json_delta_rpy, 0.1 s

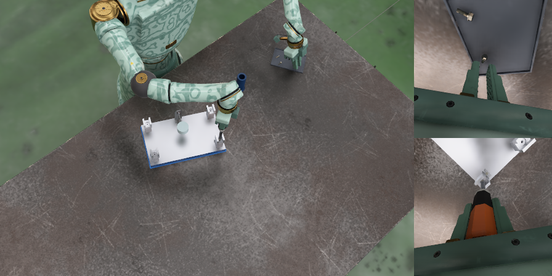R 614 -118 222, 0 0 -100, -54 84 0, 30. L 541 406 25, 34 5 -94, -14 99 0, 13. Base. Camera 1129 -755 1795, -29 31 -90, 65 76 6

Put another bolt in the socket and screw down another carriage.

{"right": {"position": {"x": 0.4, "y": -0.1, "z": 4.5}, "grip": 0.00}, "left": {"position": {"x": 0.3, "y": 0.2, "z": -1.5}}}
